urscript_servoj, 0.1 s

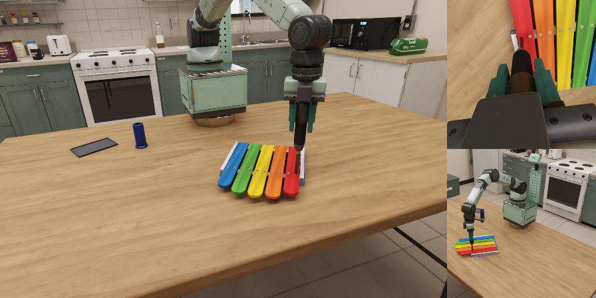R joints 2 58 19 68 -19 58 53, 606 56 173, -1 0 -100, -56 -83 1, 34. Camera 1168 -337 431, -86 28 -43, 32 95 -4
servoj([0.0297, 1.0137, 0.3273, 1.1852, -0.3293, 1.0049, 0.9325])
rq_move(162)

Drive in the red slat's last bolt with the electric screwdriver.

servoj([0.0279, 1.0168, 0.3225, 1.1987, -0.3337, 0.9828, 0.9381])
rq_move(189)
